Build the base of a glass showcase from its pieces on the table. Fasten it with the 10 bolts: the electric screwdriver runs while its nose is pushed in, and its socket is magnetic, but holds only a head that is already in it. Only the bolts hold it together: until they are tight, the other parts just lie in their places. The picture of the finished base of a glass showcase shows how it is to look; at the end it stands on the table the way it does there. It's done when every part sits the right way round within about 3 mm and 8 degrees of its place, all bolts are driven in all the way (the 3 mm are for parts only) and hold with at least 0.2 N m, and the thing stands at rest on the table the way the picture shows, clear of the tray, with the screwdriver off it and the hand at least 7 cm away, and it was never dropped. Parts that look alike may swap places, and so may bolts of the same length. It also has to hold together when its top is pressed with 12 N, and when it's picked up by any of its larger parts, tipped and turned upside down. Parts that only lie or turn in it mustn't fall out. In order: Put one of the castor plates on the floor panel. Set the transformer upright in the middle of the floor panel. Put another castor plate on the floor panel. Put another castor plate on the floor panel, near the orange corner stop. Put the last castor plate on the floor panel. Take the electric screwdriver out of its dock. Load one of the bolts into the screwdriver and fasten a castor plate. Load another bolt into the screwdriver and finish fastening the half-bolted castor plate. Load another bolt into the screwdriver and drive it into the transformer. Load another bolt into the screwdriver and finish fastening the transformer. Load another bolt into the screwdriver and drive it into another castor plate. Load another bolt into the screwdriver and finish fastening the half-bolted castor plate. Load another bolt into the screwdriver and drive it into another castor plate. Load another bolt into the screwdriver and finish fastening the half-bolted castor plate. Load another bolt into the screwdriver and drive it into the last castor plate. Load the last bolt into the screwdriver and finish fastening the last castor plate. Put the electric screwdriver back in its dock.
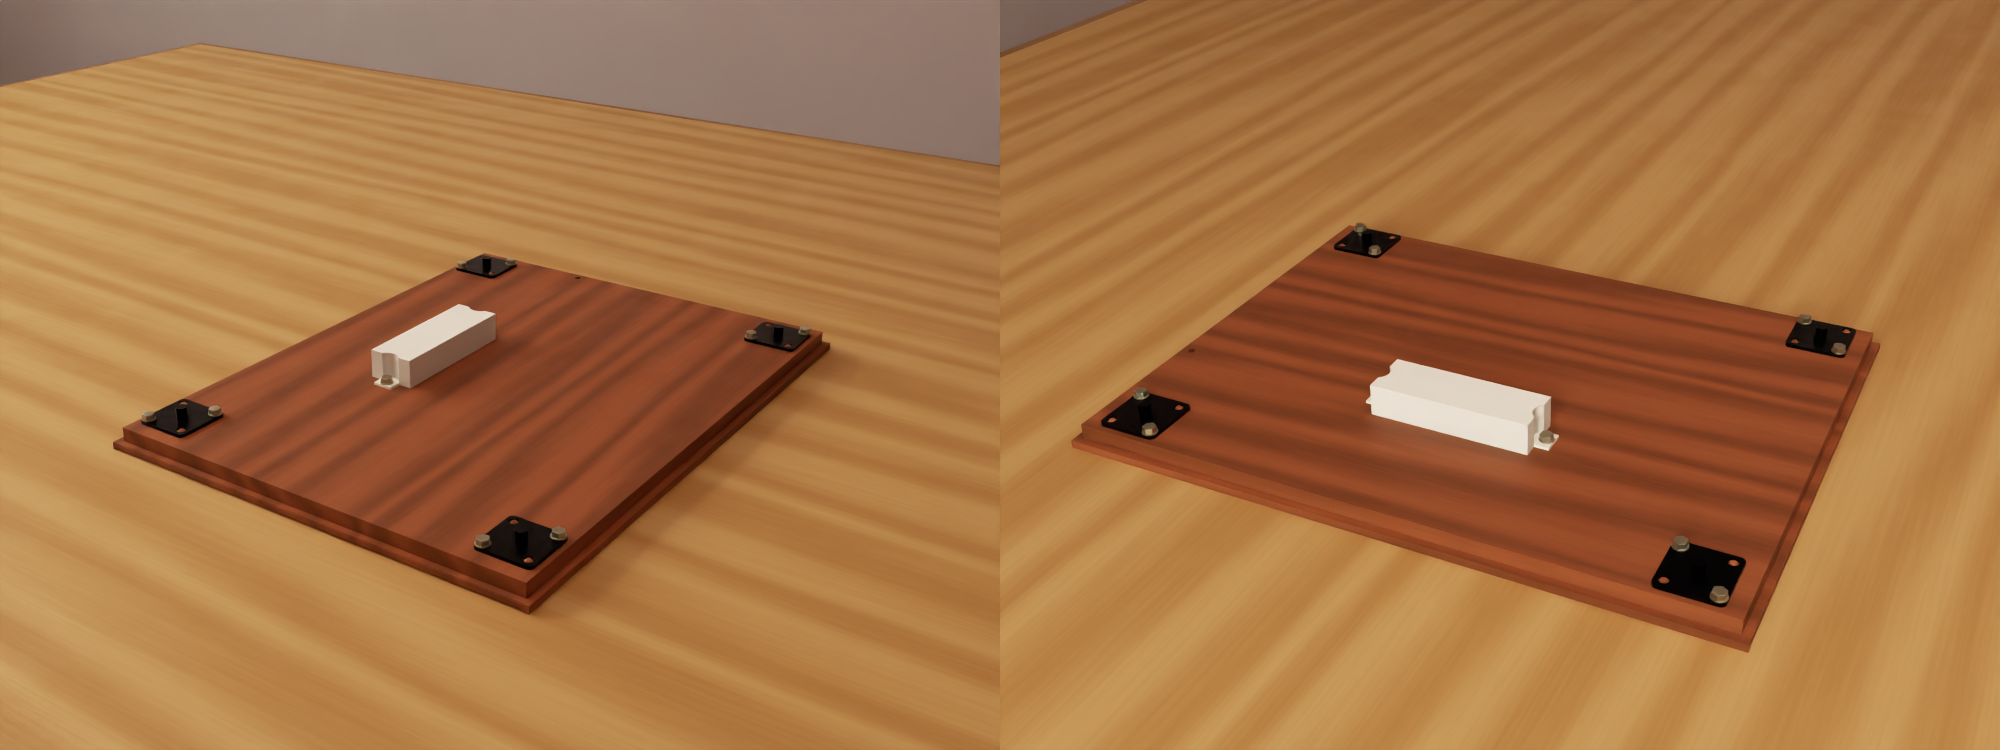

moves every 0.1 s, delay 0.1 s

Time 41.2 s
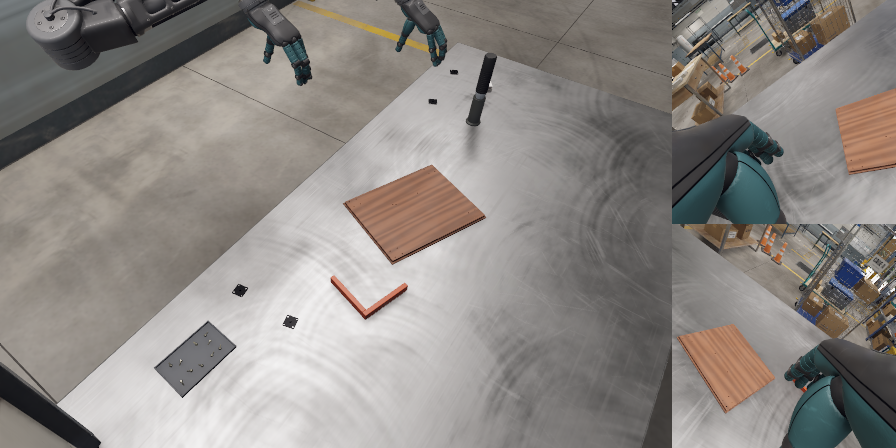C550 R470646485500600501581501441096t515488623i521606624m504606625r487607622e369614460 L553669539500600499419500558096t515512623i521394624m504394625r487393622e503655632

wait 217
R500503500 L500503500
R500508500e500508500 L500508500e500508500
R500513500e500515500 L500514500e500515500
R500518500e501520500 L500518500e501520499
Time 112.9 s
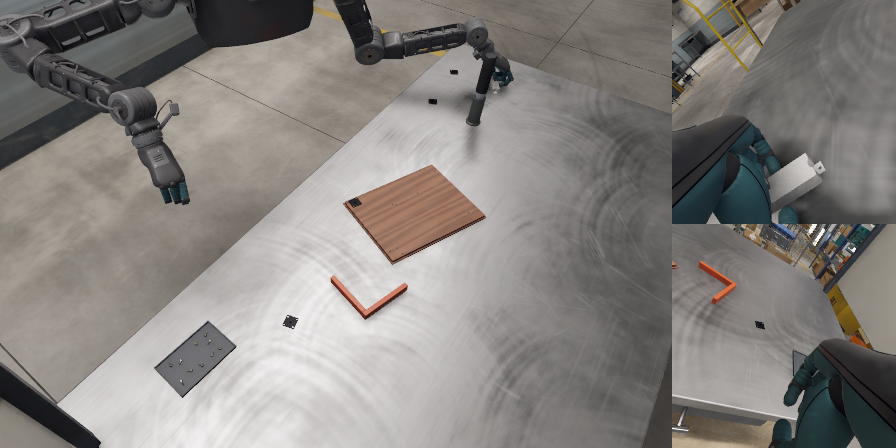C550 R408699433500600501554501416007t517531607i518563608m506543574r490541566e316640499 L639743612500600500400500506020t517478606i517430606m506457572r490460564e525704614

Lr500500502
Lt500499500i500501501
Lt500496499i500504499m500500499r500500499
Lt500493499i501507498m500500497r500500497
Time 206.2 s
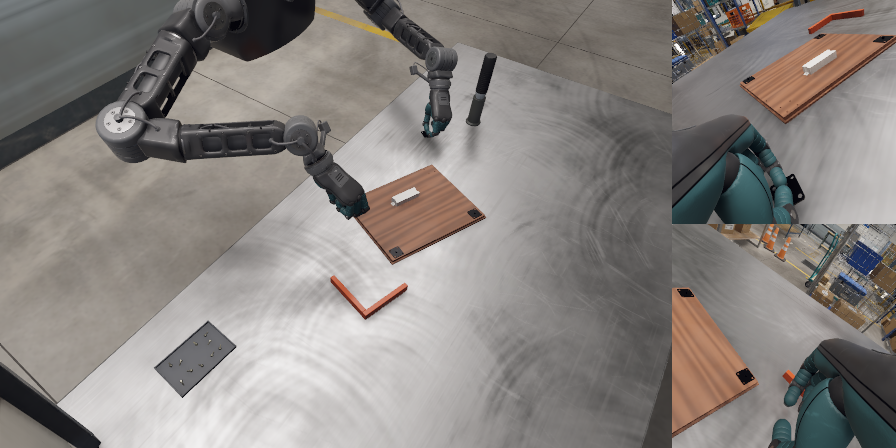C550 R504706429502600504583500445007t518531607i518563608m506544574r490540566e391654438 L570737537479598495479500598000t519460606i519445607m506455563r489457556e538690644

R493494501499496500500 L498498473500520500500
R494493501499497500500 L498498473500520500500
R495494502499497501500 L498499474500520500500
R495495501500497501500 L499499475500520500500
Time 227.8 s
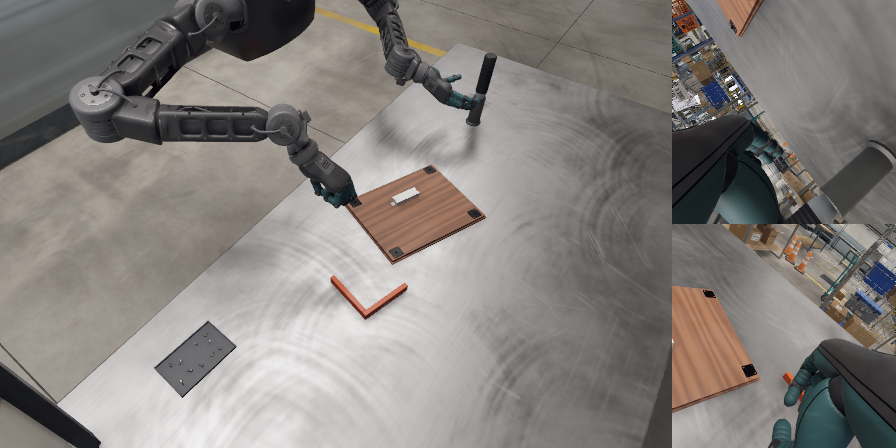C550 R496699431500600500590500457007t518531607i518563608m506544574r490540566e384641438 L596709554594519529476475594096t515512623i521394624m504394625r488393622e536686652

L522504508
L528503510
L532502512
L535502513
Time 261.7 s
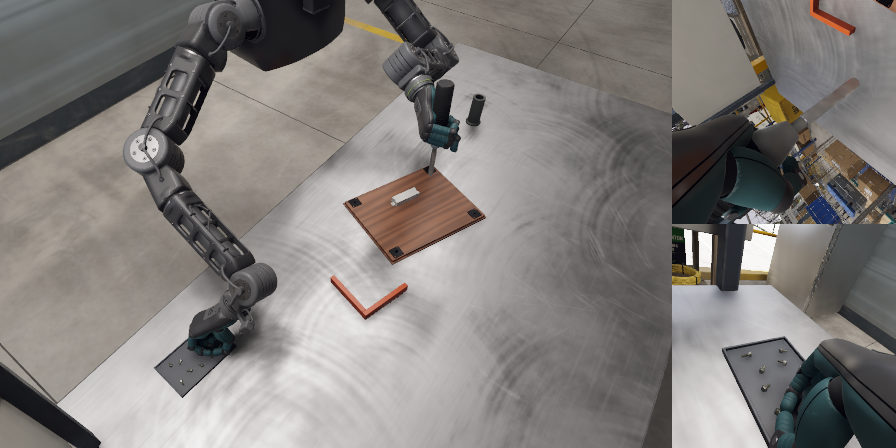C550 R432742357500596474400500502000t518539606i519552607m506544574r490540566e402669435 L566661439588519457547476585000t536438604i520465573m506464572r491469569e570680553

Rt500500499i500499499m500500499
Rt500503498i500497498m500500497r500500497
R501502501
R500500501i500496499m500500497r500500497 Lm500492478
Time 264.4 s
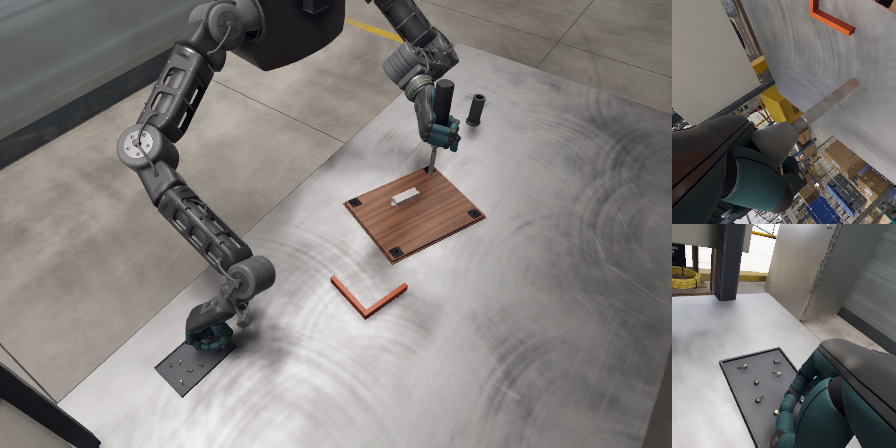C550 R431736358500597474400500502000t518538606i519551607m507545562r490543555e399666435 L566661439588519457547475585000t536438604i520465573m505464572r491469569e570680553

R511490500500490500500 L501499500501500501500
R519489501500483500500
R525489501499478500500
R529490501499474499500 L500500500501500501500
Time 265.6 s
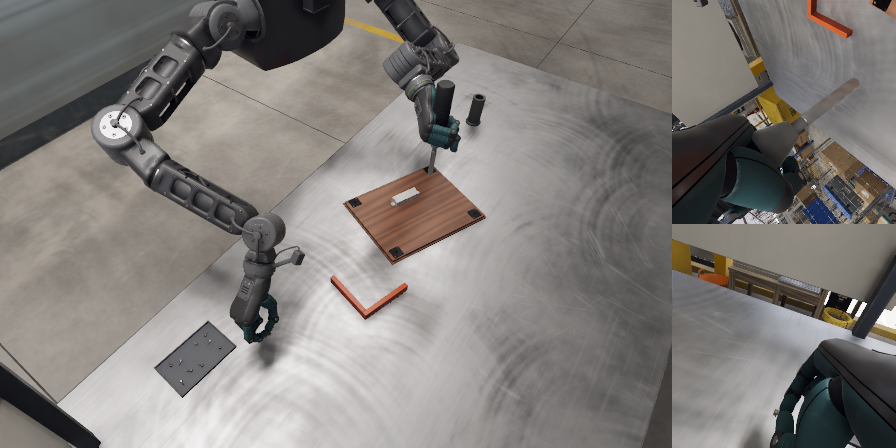C550 R464725361527595482443500418000t518538606i519551607m507545562r490543555e390655435 L566661439588520457547474584000t536438604i520465573m505464572r491469569e570680553

R535488510498471494500 L501499499501500501500
R535489512499471492500
R536490513499471491500 L500499500
R536490514500472491500 L499500500501500501500
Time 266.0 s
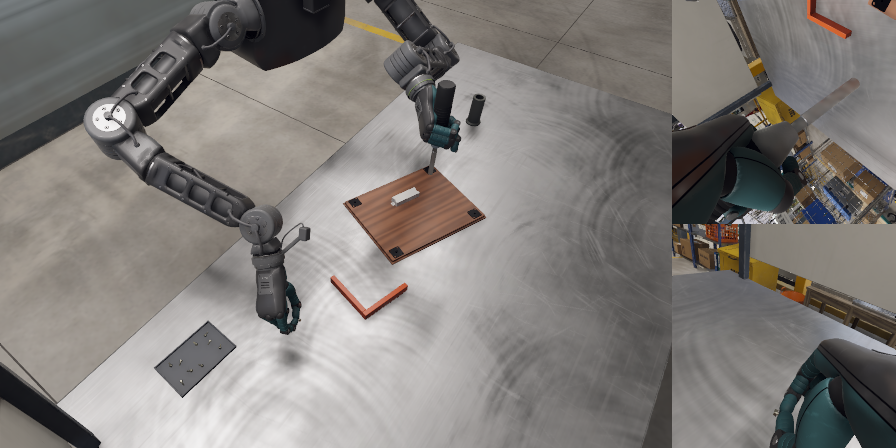C550 R479721366540592494483501401000t518538606i519551607m507545562r490543555e387651436 L567661439588521457547474584000t536438604i520465573m505464572r491469569e570679553

R535491516501472490500 L500500500
R534492517502473489500
R533493517503476488500
R534492517504478488500 L500500500501500501500
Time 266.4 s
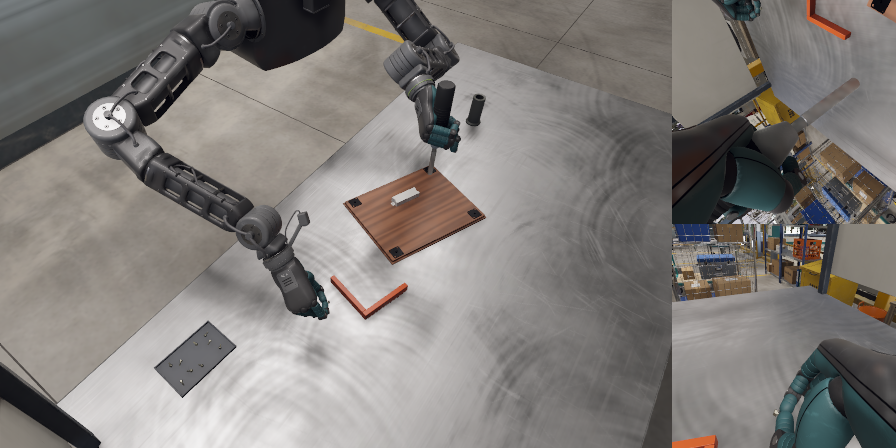C550 R494717374550585513524501403000t518538606i519551607m507545562r490543555e388651435 L566662439588521457547473584000t536438604i520465573m505464572r491469569e570679552

R534491519505479488500e515518497
R534490521506479488500
R535490526509478487500 L500499500501500500500
R537489531511478485500
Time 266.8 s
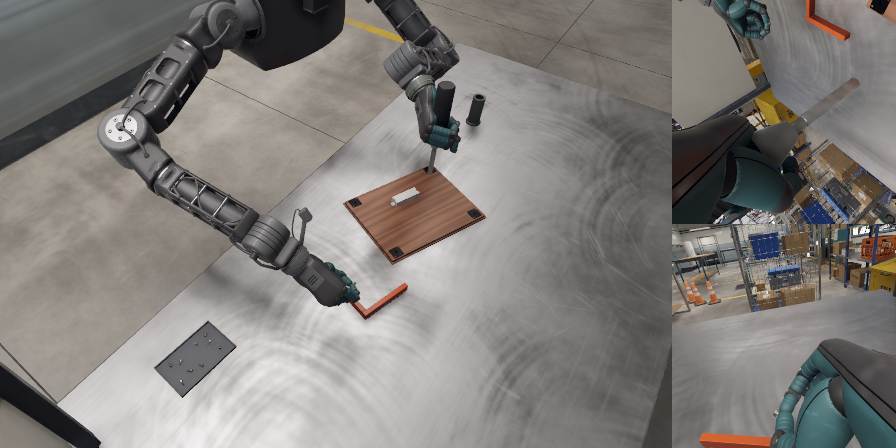C550 R509713383556574536553501415000t518538606i519551607m507545562r490543555e394658434 L566662439588522458547473584000t536438604i520465573m505464572r491469569e570679552

R538490535512480484500 L500499499501500501500
R537492536514482485500
R535494536516484485500 L500499500501500501500
R534494537517486486500
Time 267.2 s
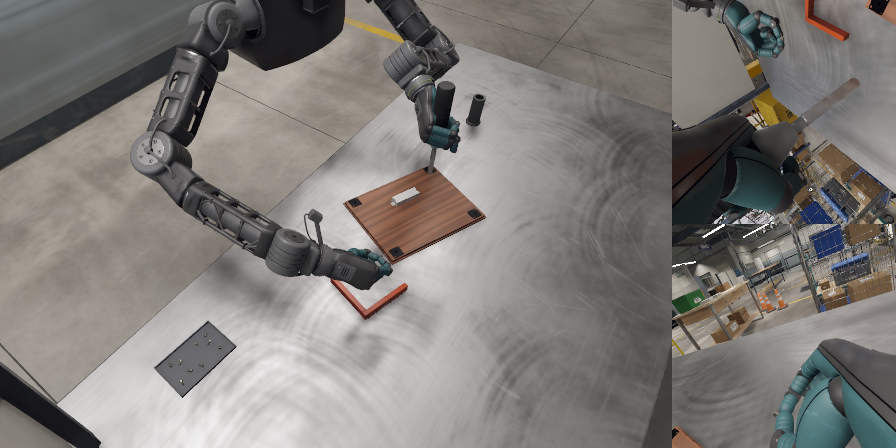C550 R524708398556553564575500434000t518539606i519551607m507545562r490543555e407672436 L566662439588522458547472584000t536438604i520465573m505464572r491469569e570679552

R532494540518488486500 L500499500501500501500
R530495542520490487500
R527496543521492487500e526523516 L500500499501500501500
R526496544521493487500
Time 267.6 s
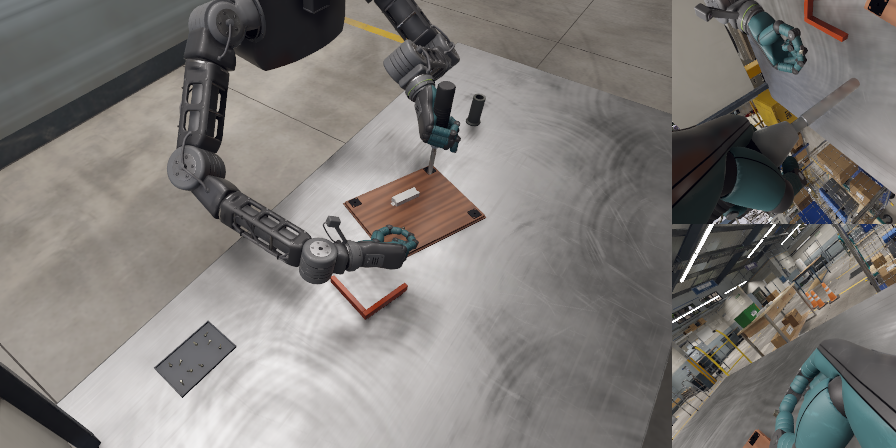C550 R538704416550522584586499449000t518539606i519551607m507545562r490543555e422684441 L566662439588522458547471584000t536438604i520465573m505464572r491469569e570679552

R523496543520495489500 L499500499501500501500
R520496543519497490500
R517495540516498492500 L500499500501500501500
R515493536511499494500
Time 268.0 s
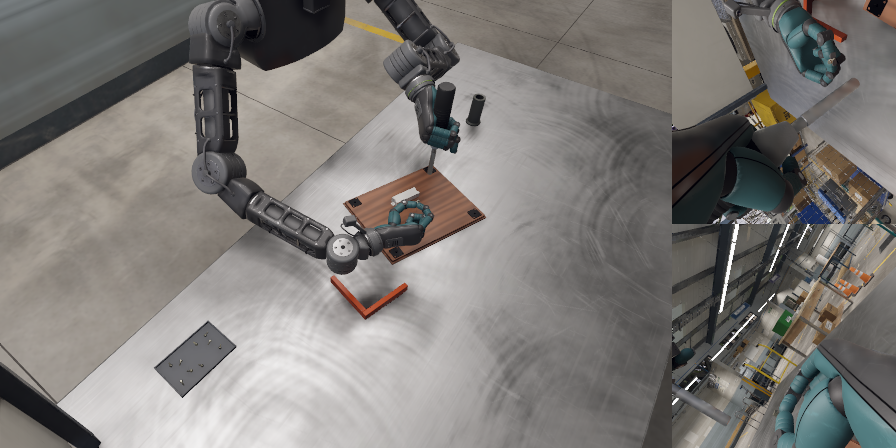C550 R547701434544488589590498456000t518539606i519551607m507545562r490543555e430694450 L566662438588523458547471583000t536438604i520465573m505464572r491469569e569679551

R512491528506499497500 L500499499501500501500
R509492520503499499500e499503505 L500500499
R505494513
R503496507 L500500500
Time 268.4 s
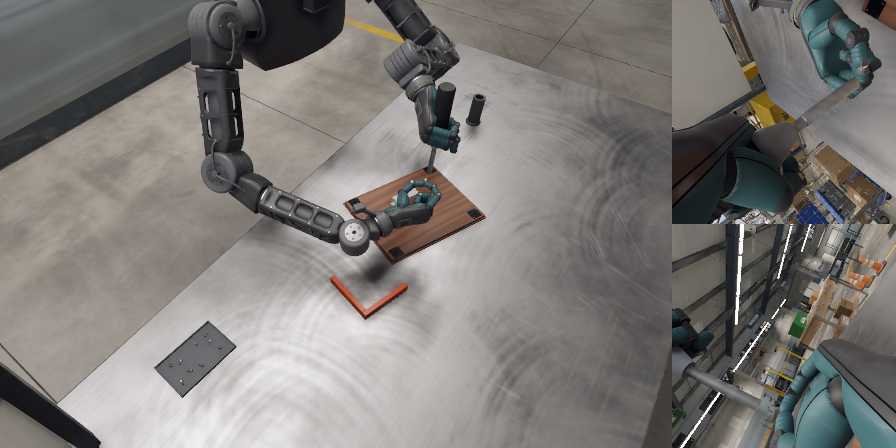C550 R552697447541476588590498457000t518539606i519551607m507545562r490543555e432699456 L566662438588523459547470583000t536438604i520465573m505464572r491469569e569678551

R502499504
R501500501
hold
hold
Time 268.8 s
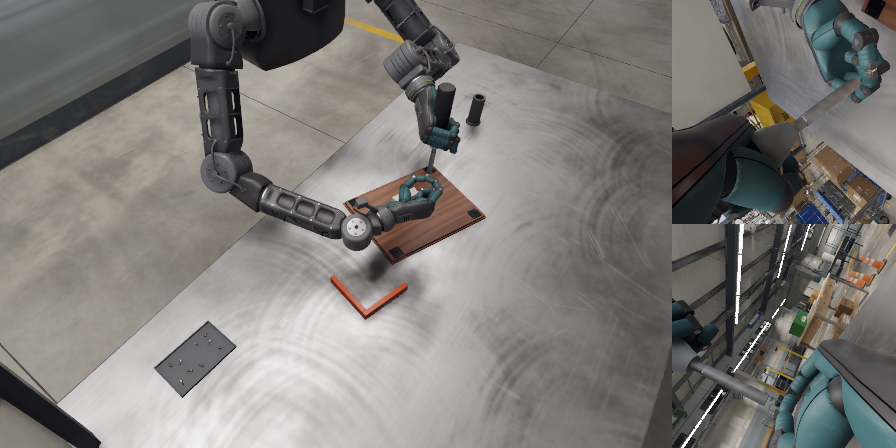C550 R553696449541476588590498457000t518539606i519551607m507545562r490543555e432699456 L566662438588523459547470583000t536438604i520465573m505464572r491469569e569679551

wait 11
Rt500504498 Lt499489493
hold
hold
hold
hold
hold
hold
hold
hold
hold
hold
Lt498489494
hold
hold
hold
hold
hold
hold
hold
hold
hold
Lt498488492
hold
Lr499490477
hold
hold
hold
hold
Lt498489493
hold
Lr500490477
hold
hold
Li502493478
hold
hold
hold
hold
L499499500501502501500
L497500499501506501500
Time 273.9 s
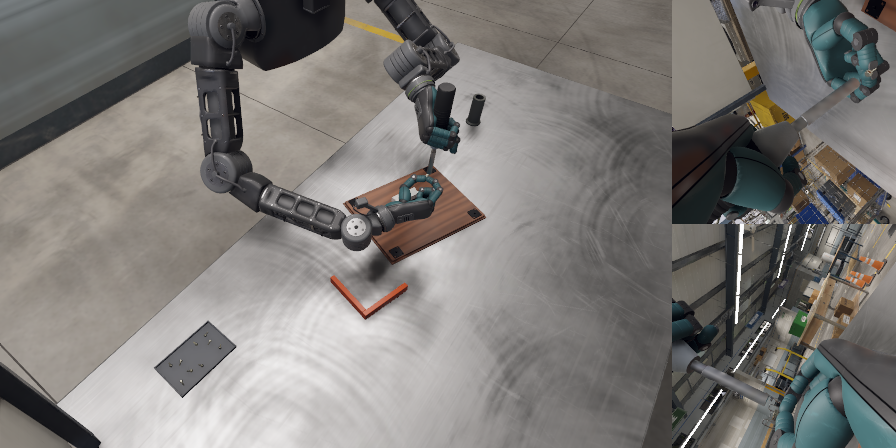C550 R553696449541476588590498457000t518539606i519551607m507545562r490543555e432699456 L566662438588523458547470583000t536438604i520465573m505464572r491469569e569679551

L496501498501512501500
L496503496501517501500
L496503495501519501500
R501499500 L496503495502520501500i501493478
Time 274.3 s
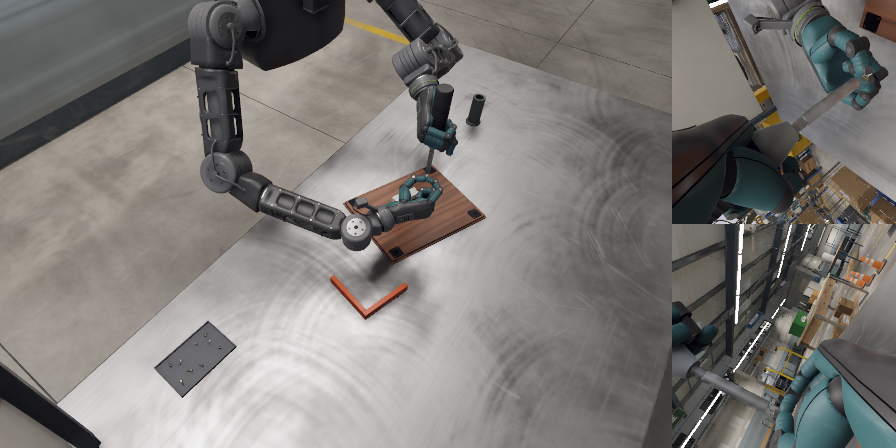C550 R553697449541476588590498457000t518539606i519551607m507545562r490543555e432699456 L564664437579524443562469572000t536438603i520465573m505465572r491469569e572678555

L496502496502518500500
L498501496501515500500
L498501497501510501500m501492478
hold
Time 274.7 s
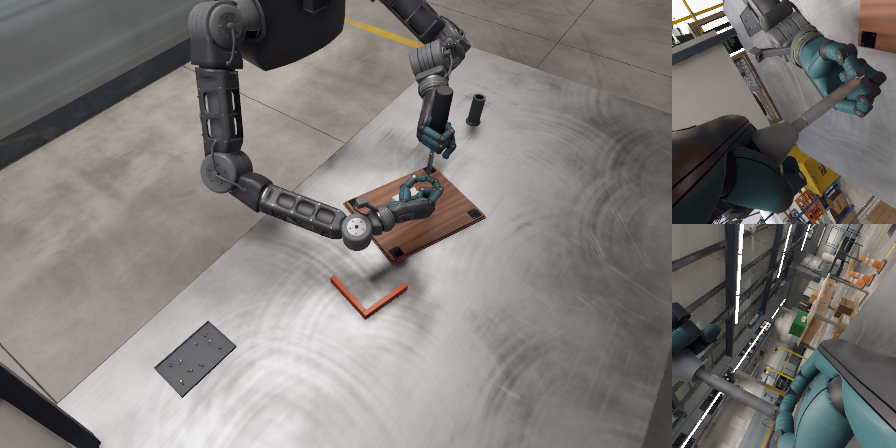C550 R553696449541476588590498457000t518539606i519551607m507545562r490543555e432699456 L562665434563524427577468555000t536438603i520465573m505465572r491469569e578675560

hold
hold
hold
R500500500
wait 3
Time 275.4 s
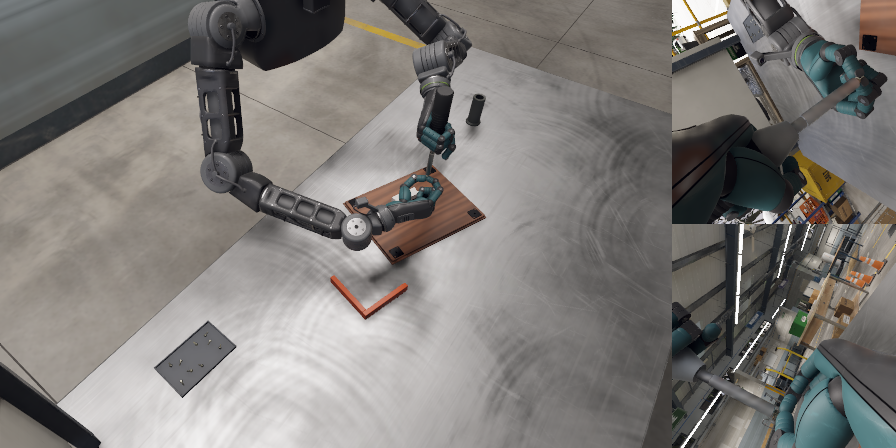C550 R553696449541476588590498457000t518539606i519551607m507545562r490543555e432699456 L561665434562525425578468554000t536438603i520465573m506465572r491469569e579674560

L501501500
L501502500m500492478
L501502500
L500502500
hold
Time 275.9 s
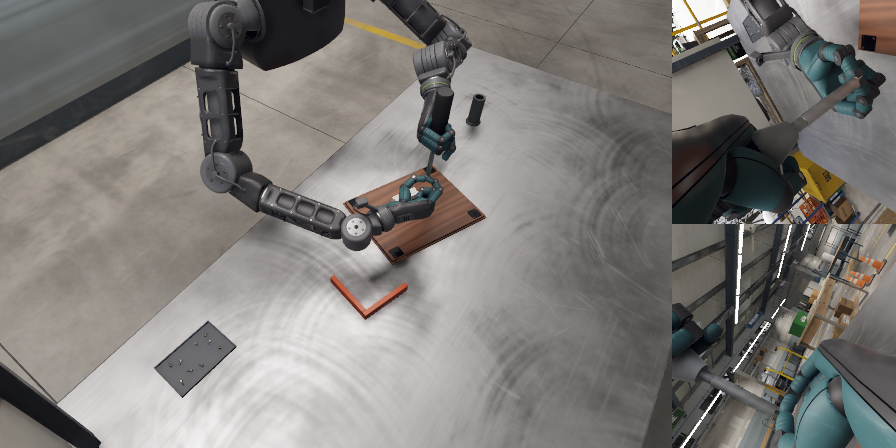C550 R553696449541476588590498457000t517539606i519551607m507545562r490543555e432699456 L562666434562525425578468554000t536438603i520465573m505465572r491469569e579675561

hold
hold
hold
hold
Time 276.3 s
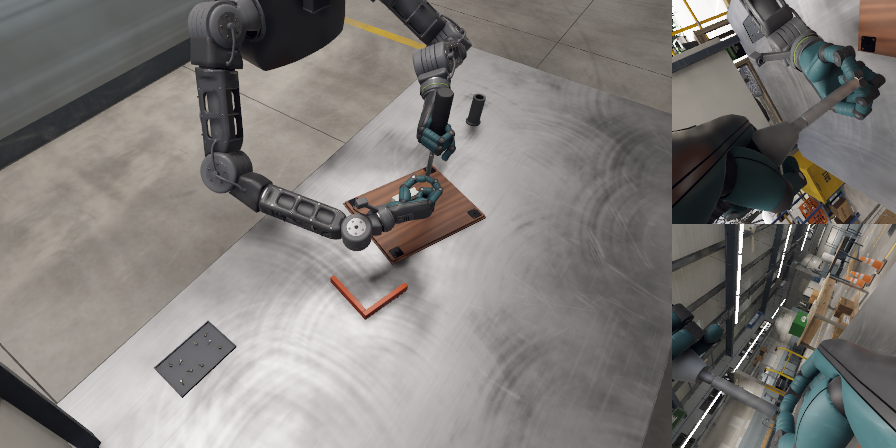C550 R553697449541476588590498457000t517539606i519551607m507545562r490543555e432699456 L562666434562526425578468554000t536438603i520465573m505465572r491469569e579675561

L501499500
L501497500
L502497501501495500500
L504498503501486500500
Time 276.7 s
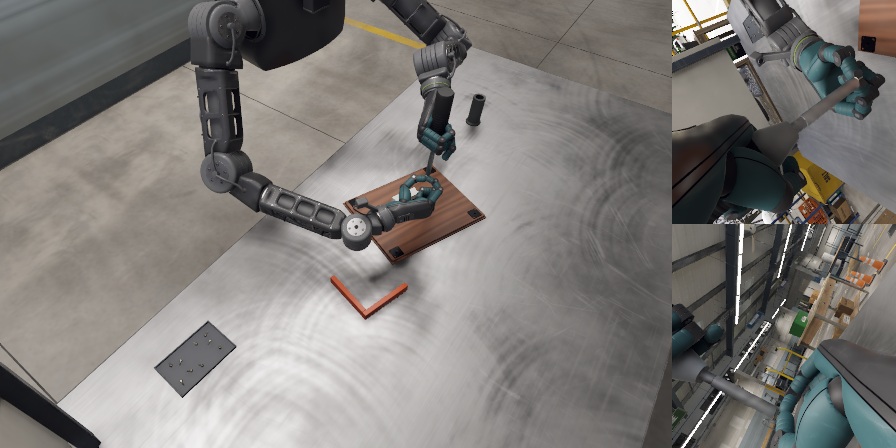C550 R553696449541475588590498457000t517539606i519551607m507545562r490543555e432699456 L562666434562526426578468554000t536438603i520465573m505465572r491469569e579675561

Ri501495497 L504499504500484500500
L502500503500490500500
Rt501505498 L502501502500495500500
L502502500
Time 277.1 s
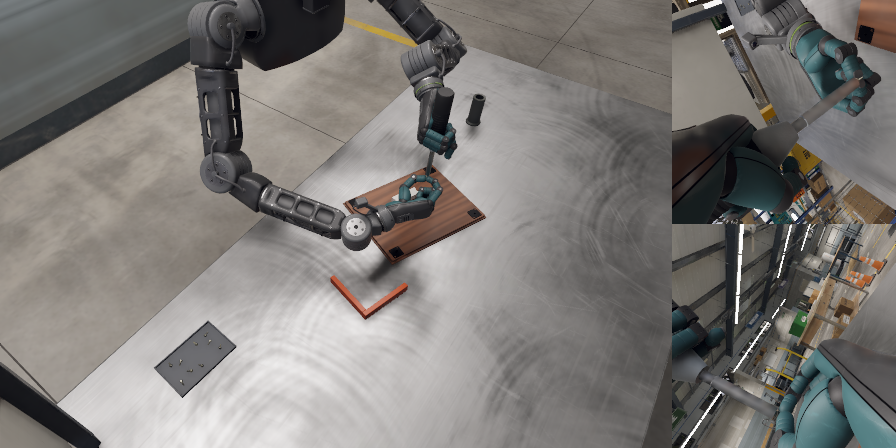C550 R553696449541476588590498457000t517539606i519551608m507545562r490543555e432699456 L564666436574526438567468567000t536438603i520465573m505465572r491469569e575677558

hold
hold
L500500500m501492478
hold
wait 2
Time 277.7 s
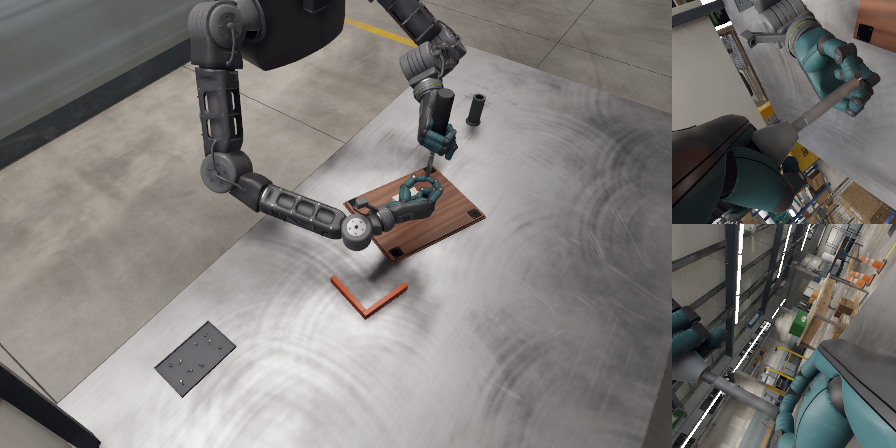C550 R553696449541476588590498457000t518539606i519551608m507545562r490543555e432699456 L564666436575526439567468568000t536438603i520465573m506465572r491469569e575677558

Rt500504499
Rt500503499
Ri501496497m500500501r500500501
R500500499
R500501499t500502499m500500502
R500502498r500499501
R500504499 Lm500492478
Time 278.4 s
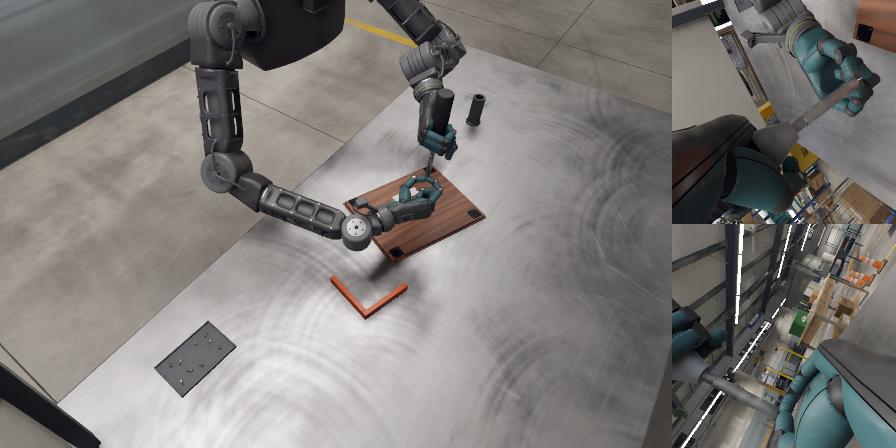C550 R553697449541475588590498457000t518539606i519551608m507545564r490543556e432699456 L564666436575526439567468568000t536438603i520465573m506465572r491469569e575677558

R500506499m500500501r500499501
R500507499r500500501
R500507500t500503498i500498499r500500501
R500505500m500500501
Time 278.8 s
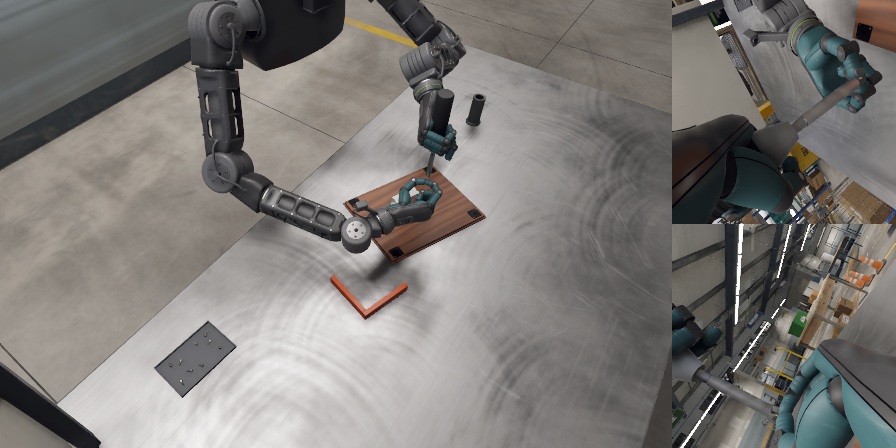C550 R553699449541476588590498457000t517539606i520550607m507545565r490542557e432699457 L564667436575525439566468568000t536438603i520465573m505465572r491469569e575678558

R500498499
hold
hold
hold
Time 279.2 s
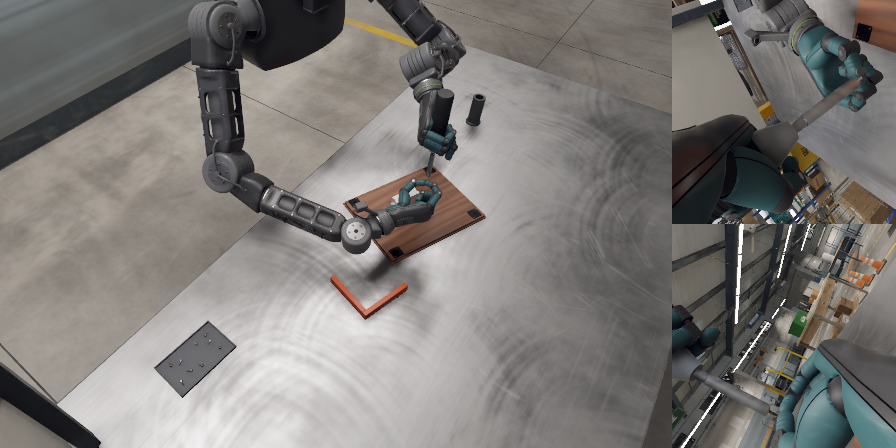C550 R553699448541476588590498457000t517539606i520550607m507545566r490542558e433699457 L564666436575525438566468568000t536438603i520465573m505465572r491469569e575678558

hold
hold
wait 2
Rr500500501
hold
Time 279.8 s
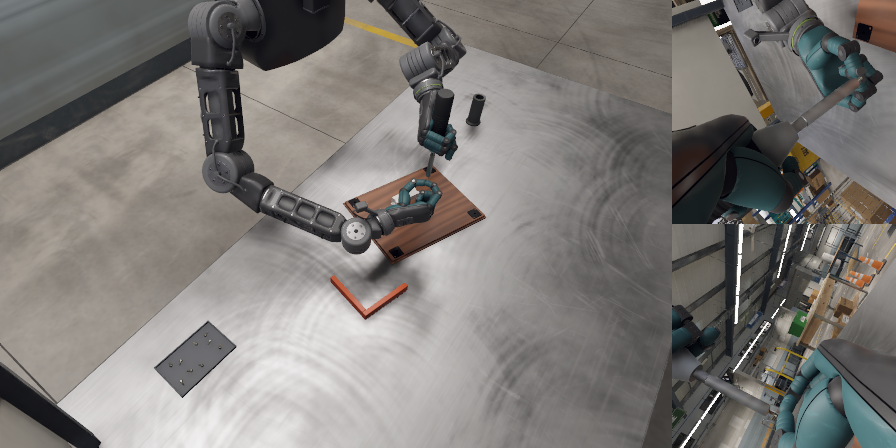C550 R553699448541476588590498457000t517539606i520550607m507545566r490542558e433699457 L564666436575525438566468568000t536438603i520465573m505465572r491469569e575678558

hold
hold
Lm501492478
hold
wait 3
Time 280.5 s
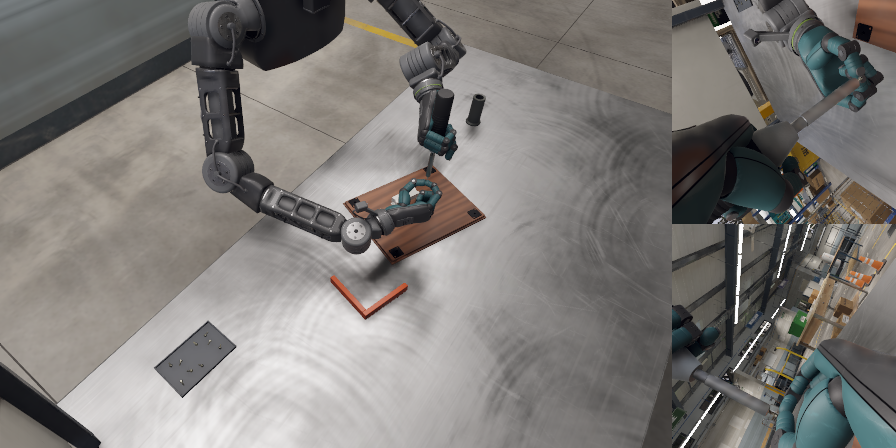C550 R553699448541476588590498457000t517539606i520550607m507545566r490542559e433699457 L564666436575525438566468568000t536438603i520465573m506465572r491469569e575678558

hold
hold
hold
hold
hold
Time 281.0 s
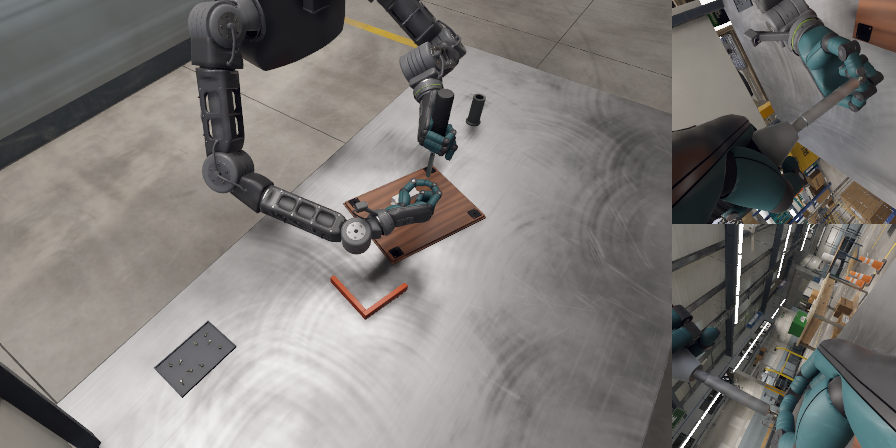C550 R553699448541476588590498457000t517539606i520550607m507545566r490542559e433699457 L564666436575525438566468568000t536438603i520465573m506465572r491469569e575678558

Lm500492478
hold
hold
hold
hold
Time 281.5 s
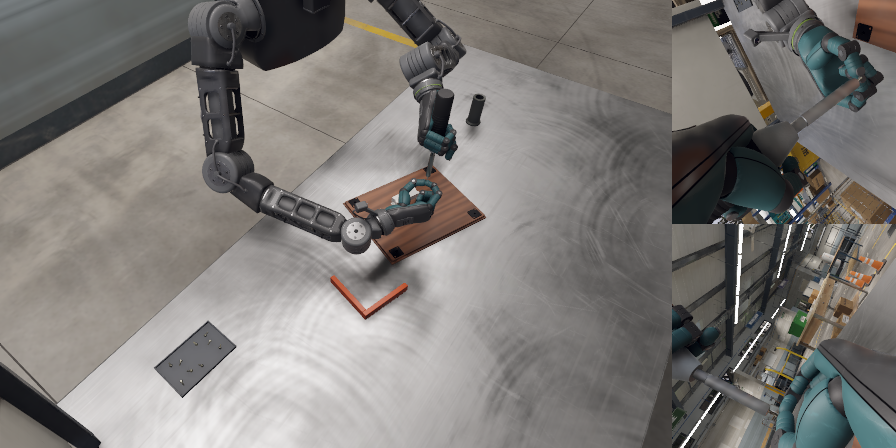C550 R553699448541476588590498457000t517539606i520550607m507545566r490542559e433699457 L564666436575525438566468568000t536438603i520465573m505465572r491469568e575678558

hold
R500500499
R498502496 L501499500
R496503491 L502500501
R493505485 L503501502
R487507480498500501500t500502499 L504503502501499501500
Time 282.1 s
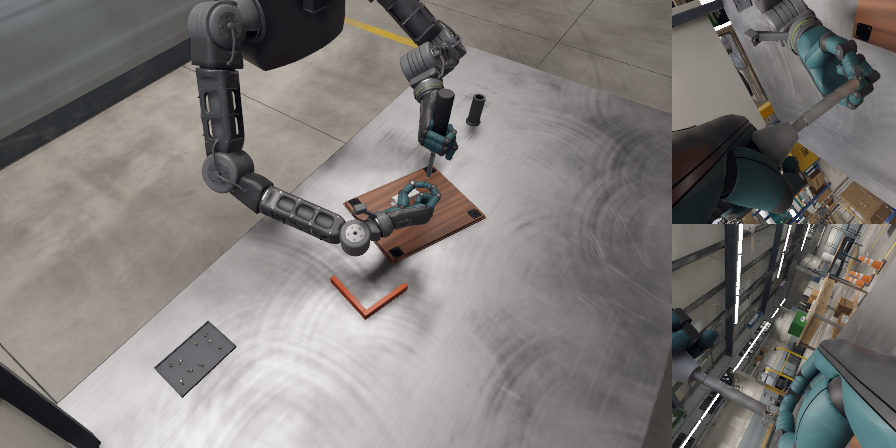C550 R552700447541476588590498457000t517539606i520550607m507545566r490542559e433699457 L564667436575525438566468568000t536438603i520465573m505465572r491469568e575678558

R479508475496501502500 L507504502
R471506472493501504500i500499499m500499501 L509505502500498501500
R465504472490502505500t501501500i500501500m500499503r500499503e471486484 L510507503
R460502472487502506500t500499501i499506501m500500504r500499505 L512510504500498500500
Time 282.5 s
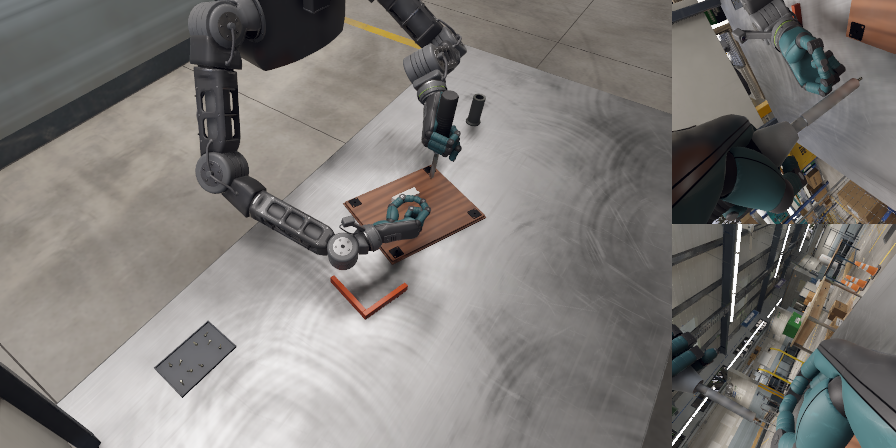C550 R544703437543482588590499456000t517539606i520550607m507544566r490542559e428697453 L567668437576525440565468569000t536438603i520465573m505465572r491469568e575678560

R456502473486502507500t500498501i499507501m500500505r500499506 L514512505501498500500
R454502473486502508500t500497501i499506501m500501504r500499504 L515514506501498501500m501492478
R454502473486502508500t500497500m500500502 L517514506501498501500
R454504472486502507500t500497500i500502500m499500502e465476490 L517515505500497500500
